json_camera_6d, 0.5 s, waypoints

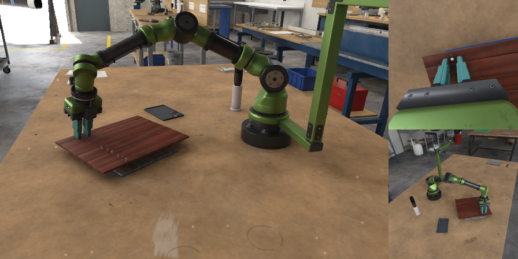R -341 9 986, -23 80 55, 68 -28 68, 21. Camera 459, 2 -92 -40
{"arm": {"position": [-0.341, 0.009, 0.986], "rotation": [-0.698, -0.530, 0.482, 0.679, -0.277, 0.679], "gripper": 0.021}}

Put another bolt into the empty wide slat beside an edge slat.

{"arm": {"position": [-0.335, -0.001, 0.977], "rotation": [-0.698, -0.528, 0.483, 0.680, -0.277, 0.679], "gripper": 0.010}}
